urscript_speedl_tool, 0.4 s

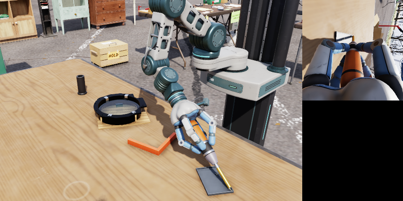R 165 509 701, 43 54 -72, -46 -55 -70, 27, tips 0 -23 156, 25 0 156, 0 23 157, -23 0 157. Base. Camera 1354, 0 45 89, 100 0 0

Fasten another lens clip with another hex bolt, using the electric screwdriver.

speedl(in_tool([-0.003, -0.001, -0.010, 0.01, 0.01, 0.35]), a=5)
rq_move(235)
set_thumb([0.000, 0.000, 0.000])
set_index([0.000, 0.000, 0.000])
set_middle([0.000, 0.000, 0.000])
set_ring([0.000, 0.000, 0.000])
set_base([0.000, 0.000, 0.000])
